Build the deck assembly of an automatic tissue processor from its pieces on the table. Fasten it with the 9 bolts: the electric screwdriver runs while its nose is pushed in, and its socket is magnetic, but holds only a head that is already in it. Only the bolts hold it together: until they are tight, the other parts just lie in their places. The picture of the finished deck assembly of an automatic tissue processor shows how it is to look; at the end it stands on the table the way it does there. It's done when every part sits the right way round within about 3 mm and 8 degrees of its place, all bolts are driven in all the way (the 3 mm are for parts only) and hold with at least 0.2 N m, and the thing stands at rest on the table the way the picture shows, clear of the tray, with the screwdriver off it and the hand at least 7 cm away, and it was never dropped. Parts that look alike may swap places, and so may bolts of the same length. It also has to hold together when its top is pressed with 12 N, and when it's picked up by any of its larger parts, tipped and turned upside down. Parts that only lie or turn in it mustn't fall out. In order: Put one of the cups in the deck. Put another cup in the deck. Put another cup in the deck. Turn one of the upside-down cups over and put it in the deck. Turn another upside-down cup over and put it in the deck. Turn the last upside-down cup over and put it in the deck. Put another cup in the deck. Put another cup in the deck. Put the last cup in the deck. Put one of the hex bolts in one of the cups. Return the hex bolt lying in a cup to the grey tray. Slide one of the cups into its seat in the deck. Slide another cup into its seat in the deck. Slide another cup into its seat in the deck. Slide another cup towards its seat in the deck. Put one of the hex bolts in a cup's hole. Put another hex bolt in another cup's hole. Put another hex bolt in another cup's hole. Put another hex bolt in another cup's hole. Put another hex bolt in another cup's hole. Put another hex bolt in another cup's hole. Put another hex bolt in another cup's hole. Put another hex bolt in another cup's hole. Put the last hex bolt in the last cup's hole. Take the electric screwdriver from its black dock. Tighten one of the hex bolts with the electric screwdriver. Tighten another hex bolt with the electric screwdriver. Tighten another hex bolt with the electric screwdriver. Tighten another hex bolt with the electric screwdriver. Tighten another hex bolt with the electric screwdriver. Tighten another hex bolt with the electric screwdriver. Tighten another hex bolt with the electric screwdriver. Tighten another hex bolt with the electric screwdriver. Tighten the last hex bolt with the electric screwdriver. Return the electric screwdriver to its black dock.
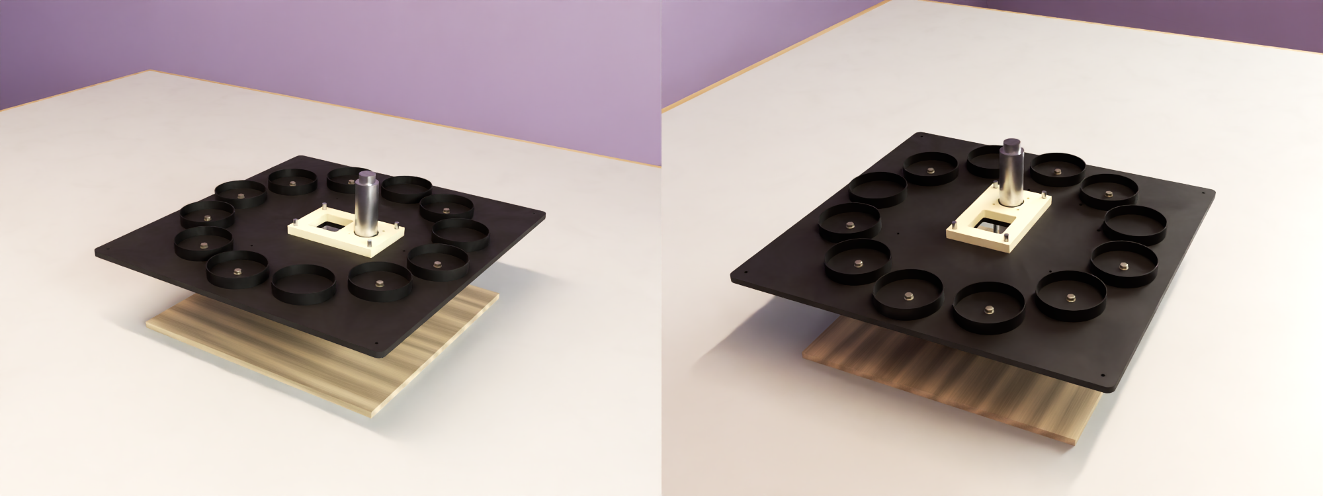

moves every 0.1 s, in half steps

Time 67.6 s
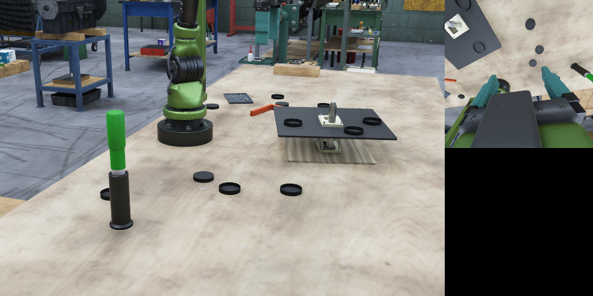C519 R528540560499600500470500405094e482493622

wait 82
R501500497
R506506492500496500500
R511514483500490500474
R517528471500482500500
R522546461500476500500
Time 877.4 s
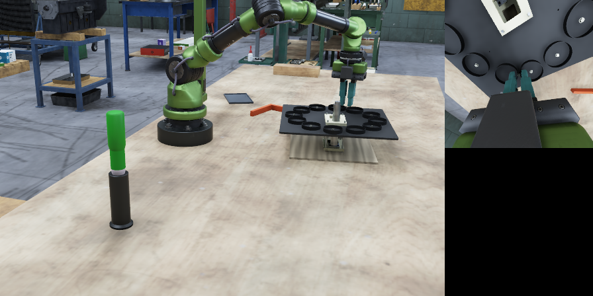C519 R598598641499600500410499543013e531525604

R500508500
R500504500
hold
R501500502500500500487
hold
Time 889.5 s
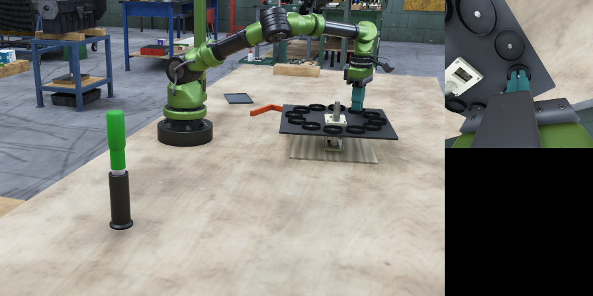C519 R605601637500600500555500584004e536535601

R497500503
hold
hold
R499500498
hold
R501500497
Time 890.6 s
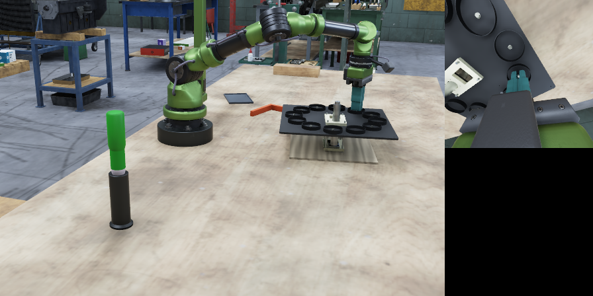C519 R605601637500600500555500584004e536535601

R499500498
hold
hold
hold
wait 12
R500502500500518500500
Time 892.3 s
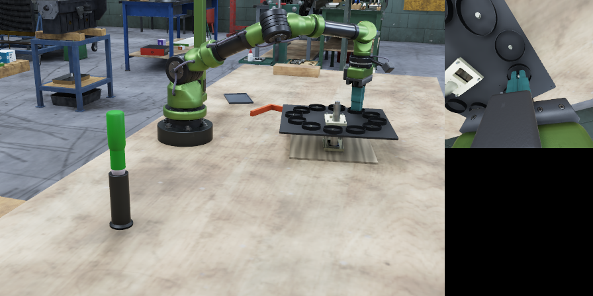C519 R605601637500600500555500584004e536535600

R500502500500540500500
R500502500500566500500
R500502500501590502500e500502500
R500500500501602502500
R500500500501604502500
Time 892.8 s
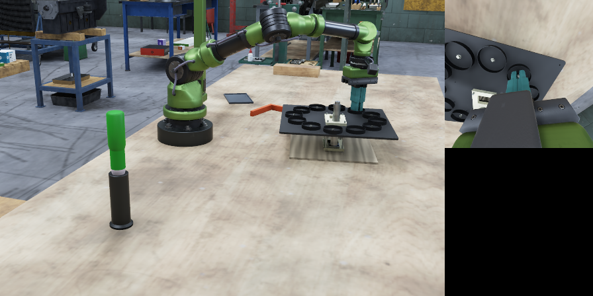C519 R605601637500600500595500530004e536535601

R498502501500602500500e500500500
R498502501498602501500
R498502501501604502500
R500502500501604502500e500502500
R500502500501604502500
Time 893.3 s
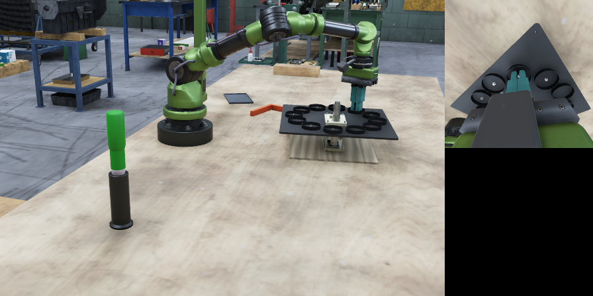C519 R604601637500600500571500430004e536534601

R500502500500604500500
R500502500500604500500e500498500
R500502500500604500500
R500502500501604502500
R500502500501604502500e501500502
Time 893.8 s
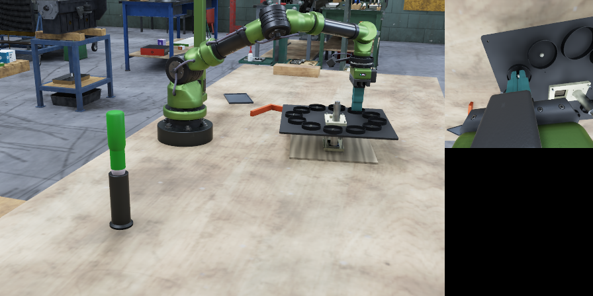C519 R605601637499600500480500402004e536533603

R500502500500604500500
R500502500500604500500
R500502500500604500500e500500500
R500502500500604500500
R500502500500604500500
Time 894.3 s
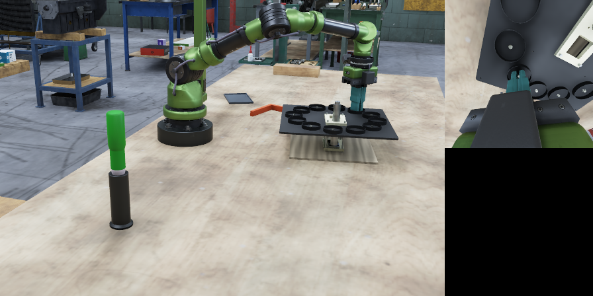C519 R605601637500600500407500463004e535533603

R500500500500602500500e499496503
R500498500500586500500
R500498500500564500500
R500496500500536500500
hold
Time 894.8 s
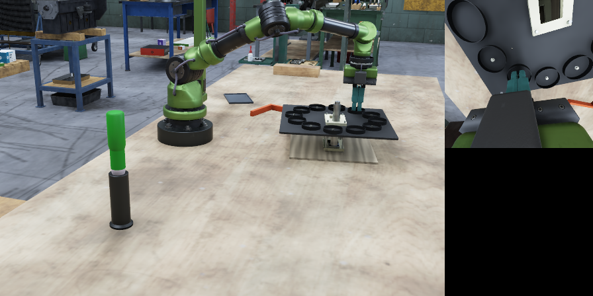C519 R605601637500600500402500522004e535531604

R500496500500502500500
hold
hold
hold
hold
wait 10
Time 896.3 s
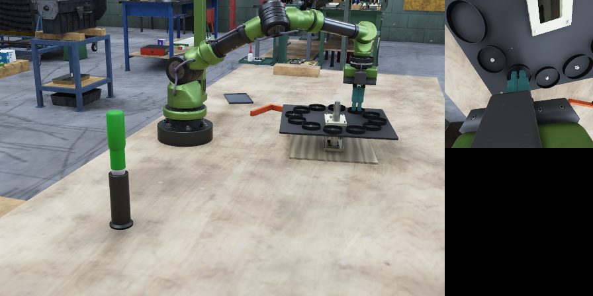C519 R605601637500600500403500522004e535531604

hold
hold
hold
hold
hold
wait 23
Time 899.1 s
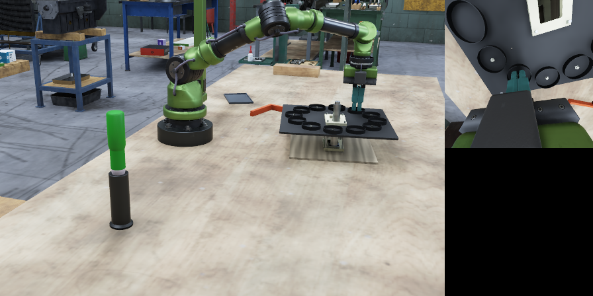C519 R605601637500600500403500522004e535531604

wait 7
R500496500500500500515
R500496500500500500509
hold
hold
hold
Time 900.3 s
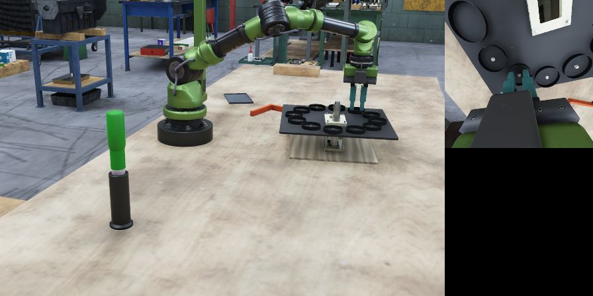C519 R605601637500600500403500522013e535531604

hold
hold
R498498501
R498494501
R498488501
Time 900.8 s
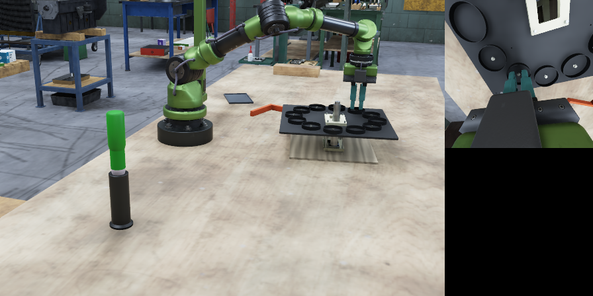C519 R605600637500600500403500522013e535531604

R497482499
R495476491
R494470481500502500540
R484464465498502501540e477480482
R471462446496504501540
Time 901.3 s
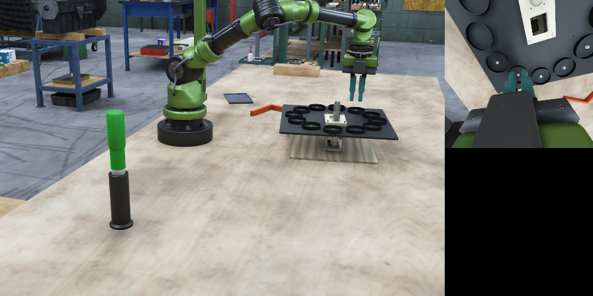C519 R602592631500600499403500524013e531527603

R461462431494504502540
R456462420492506503540
R451462418492506503529e443466471
R449462418494506502500
R447464419494506502500
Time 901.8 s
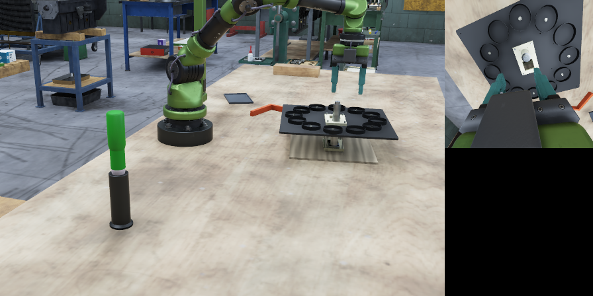C519 R590582612498600494404500528062e516517595

R443466420492506503500
R443466420492506503500e441472489
R443468420493506504500
R442472418493506504500
R438474418494506502500
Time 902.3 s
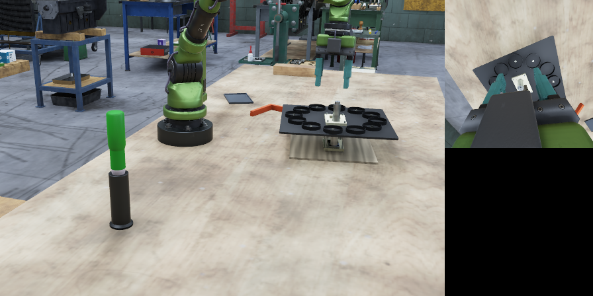C519 R572572587495599487406500534062e499508593

R436474418494506502500
R435476423493506504500e455466535
R434480423493506504500e465464552
R434480423492506503500e473470551
R433480422494506502500e480476547
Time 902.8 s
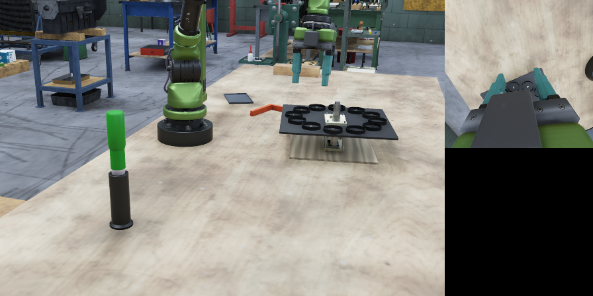C519 R554566566492598482408500540062e487500602

R432478424495506504500e487482542
R429478427493506504500e490486537
R426478432492506503500e492488532
R424482433492506503500
R421486430493506504500e495494516
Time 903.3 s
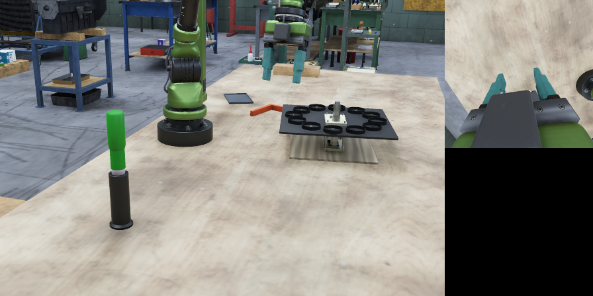C519 R533561546489597477411500545062e483496611

R418488429493506504500
R420486432494506502500e500498506
R415490432495506504500
R419492437493506504500
R413496437493508504500e499502490
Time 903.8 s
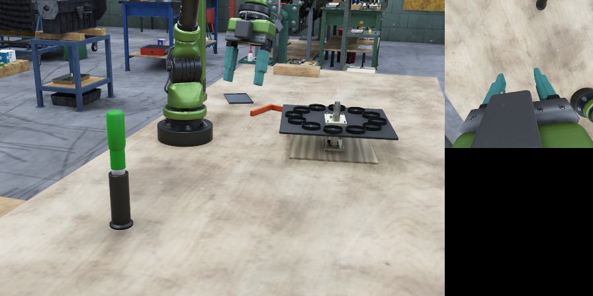C519 R510558527484595473414500550062e482496611

R413496439493506504500
R414496441493506504500
R412498439494506502500e501508478
R412500441495506504500
R413500443493506504500e503510472
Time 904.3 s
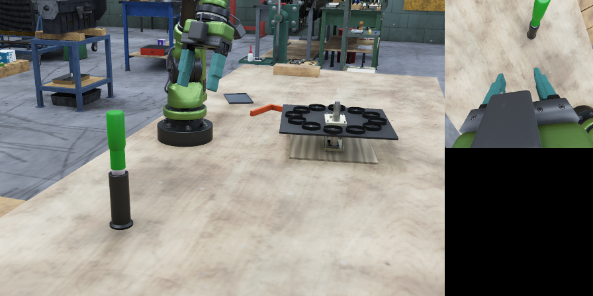C519 R486557511479593469416500555062e483498606

R409502445493506504500
R410504448493506504500e505516466
R407506451493506504500e511518464
R412508454493506504500
R423512461495506504500e502520463
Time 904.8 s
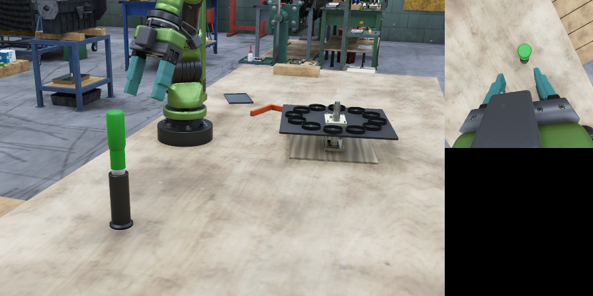C519 R461559497474590465420500560062e483502596

R440514468496504501500e508520468
R463514479496502501500
R479512488e506508487
R490506497
hold
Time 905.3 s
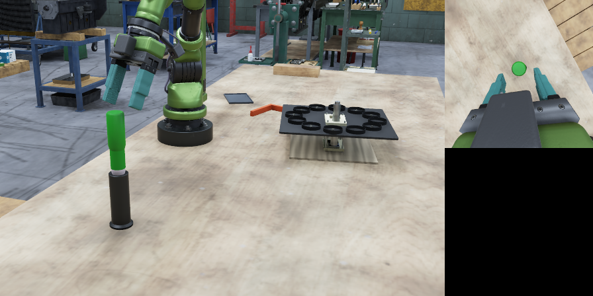C519 R454562494473589464421500561062e485506590

R500500500
hold
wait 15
R499502498
R494516494
R490530489
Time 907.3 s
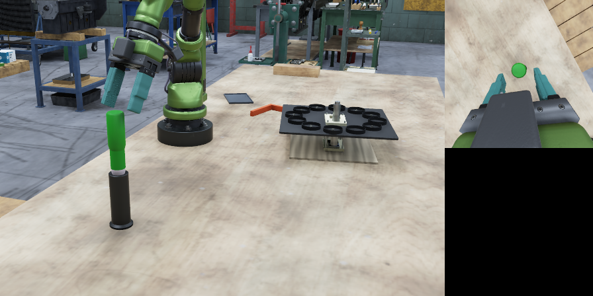C519 R453565493473589464421500561062e485506589

R488536485
R488538485e511518477
R489536487
R490532489
R490522491
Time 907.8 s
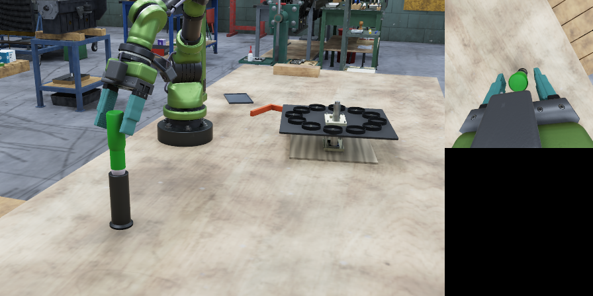C519 R450573489473589464421500561062e485511584

R496514493
R497508497
R499504498
hold
R500500500
R500500500500500500460
R500500500500500500460
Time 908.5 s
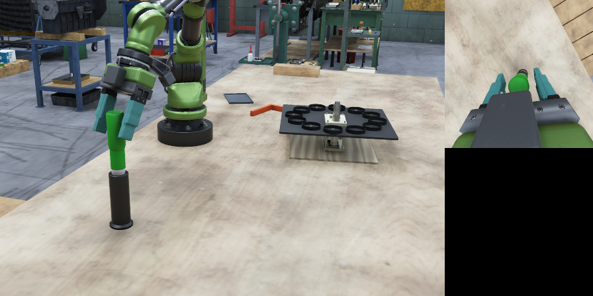C519 R449575488473589464421500561062e485512583

R500500500500500500460
hold
R500500500500500500460
R500500500500500500490
R500500500500500500490
R500500500500500500490
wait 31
R500498500
R500492500
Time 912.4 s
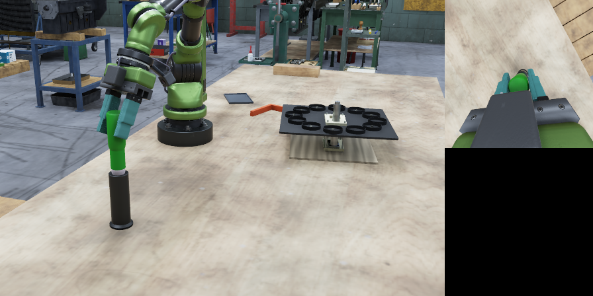C519 R449575488473589464421501561038e485512583

R500484500e506500500
R500466500
R502450499
R500436500
R498432501
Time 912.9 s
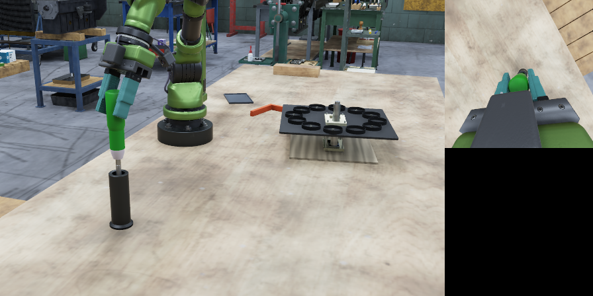C519 R449563488473589464421500561038e485511583

R498430501
R500432500
R503434501e501504496
R508438504501496502500
R527448512500490500500e512492511
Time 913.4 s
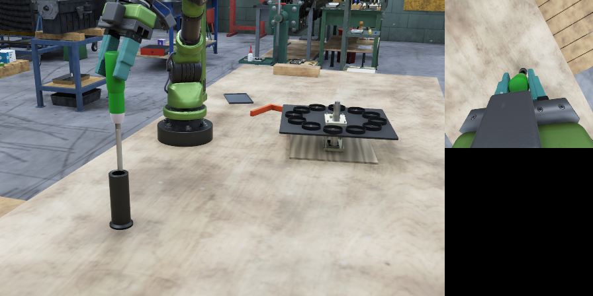C519 R451546489473589464419500559038e484511583

R541462522498486501500
R562478534500480500500
R576490544500474500500
R585496551500470500500
R588500554502468499500
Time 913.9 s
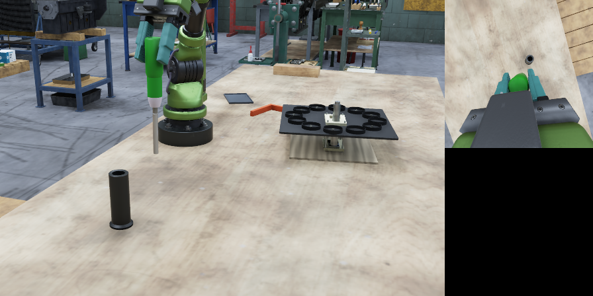C519 R470542500482589458408500539038e489502599

R588500559502468499500
R587500561500468500500
R587498561500468500500
R587498563502468499500
R585500564502468499500
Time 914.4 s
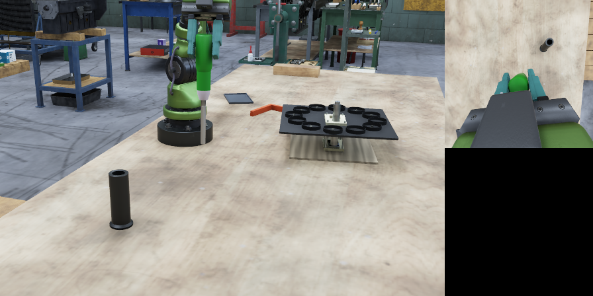C519 R494542517496589455400500509038e484494618

R585502564502468499500
R584502566500468500500
R580504568500468500500
R577504571502468499500
R577504571502468499500
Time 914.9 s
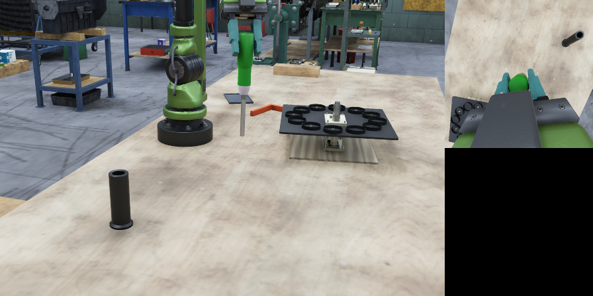C519 R515543534508589455402500481038e474492628

R576504573500466500500
R574504574500466500500
R574504574500468500500
R573506577502468499500
R570506580502466499500
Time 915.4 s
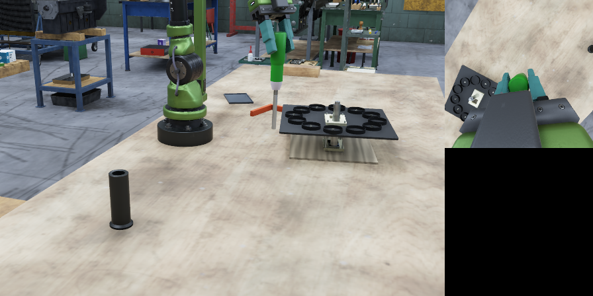C519 R537545556523589461414500448038e468492632

R568504582500466500500
R568502580500466500500
R567504578500464500500
R566508581500464500500
R562512582500466500500
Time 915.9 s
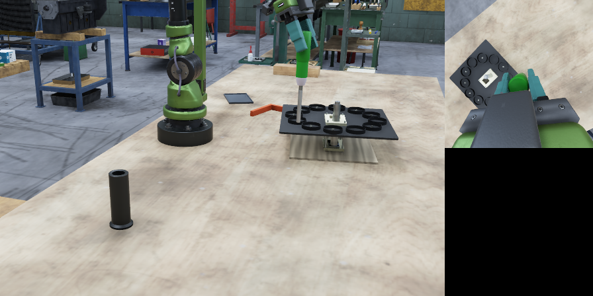C519 R556547579535589471436499423038e468492633

R554512577502468499500
R546510567500470500500
R534510550500478500500
R522510533500486500500
R510510516
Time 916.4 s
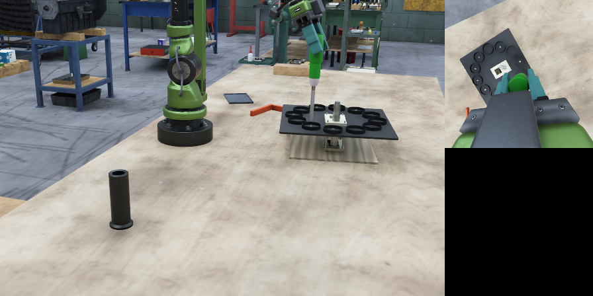C519 R566551593540589479454499411038e470492632

R504508505
R500504500
R497502499
hold
hold
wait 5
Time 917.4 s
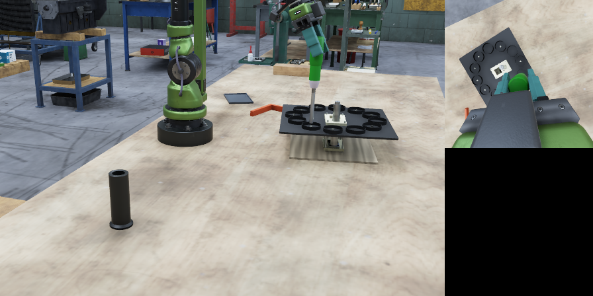C519 R566552593540589479453500411038e471492632

R500500500
hold
hold
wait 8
R500500500502500499500
R502504499
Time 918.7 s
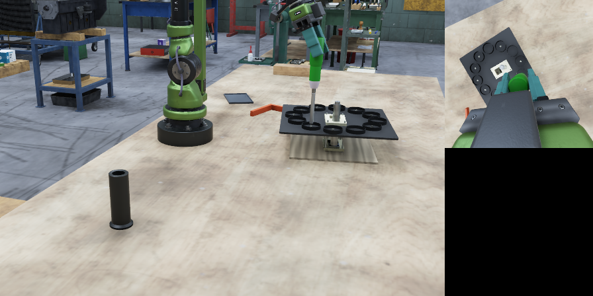C519 R566552593540589479453500411038e471492632

R502508499
R500508500
R500506500
R498506501
R498510501
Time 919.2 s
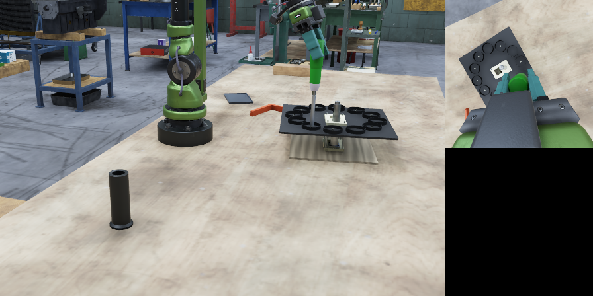C519 R566554593540589479453501411038e471492632

R498512501
R500512500
R501512502
R501512502
hold
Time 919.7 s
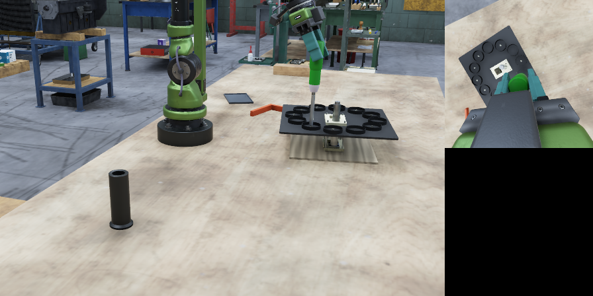C519 R566555593540589480453501411038e471492632

R499512498500500500500
R500512500
hold
hold
hold
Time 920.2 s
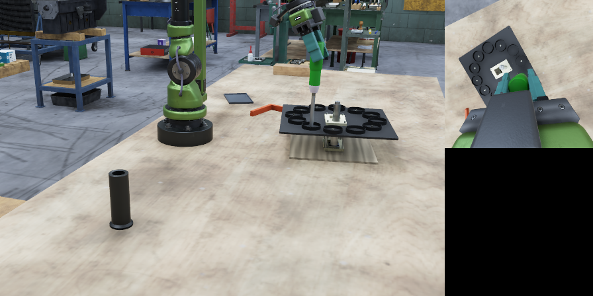C519 R566555593540589480454501411038e471492632

hold
R500510500
hold
hold
R497510499
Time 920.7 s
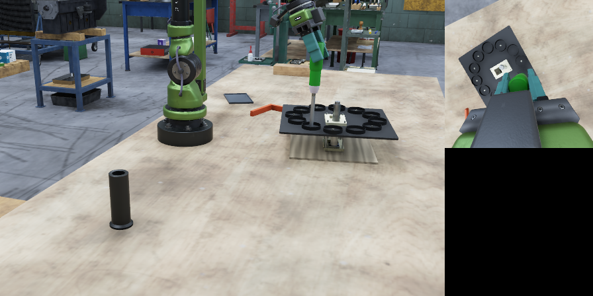C519 R566556593540589480454501411038e471492632

hold
hold
hold
R500510500
hold
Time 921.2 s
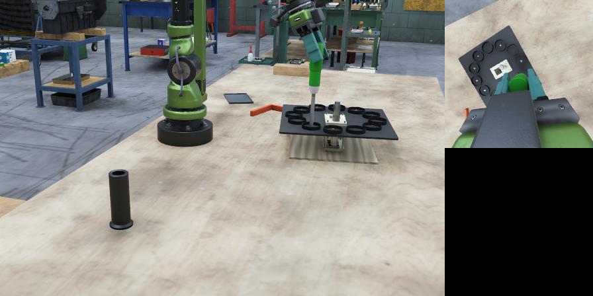C519 R566556593540589480454501411038e471492632

hold
hold
hold
R499510498
hold
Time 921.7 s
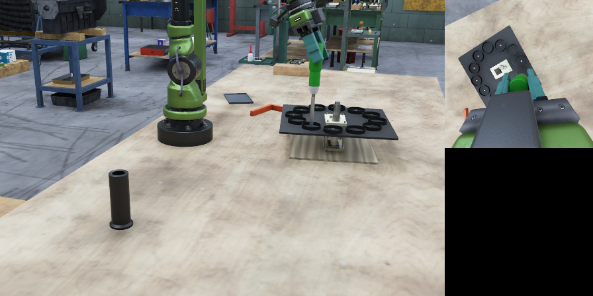C519 R567556593541589480454501411036e471492632

R499510498501500502490
R499510498501502502490
R498510501499502503490
hold
hold
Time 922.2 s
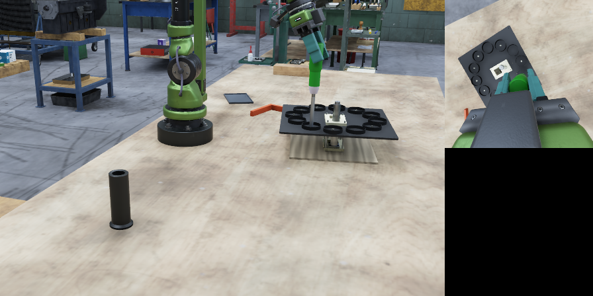C519 R567556593540589480454501411037e471492632

hold
hold
hold
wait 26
R497508499
R497506499
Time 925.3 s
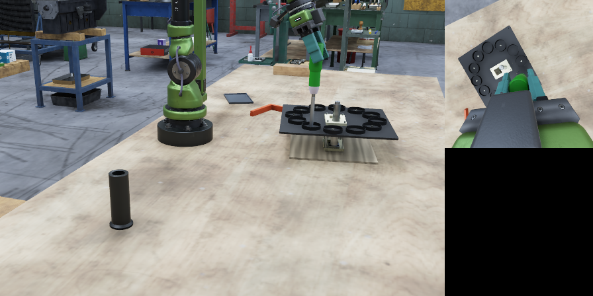C519 R567556593541589480454501411037e471492632

R498502501501500502500
R500500500501494502500
R500498500501490502500
R498498501
R498494501498498501500
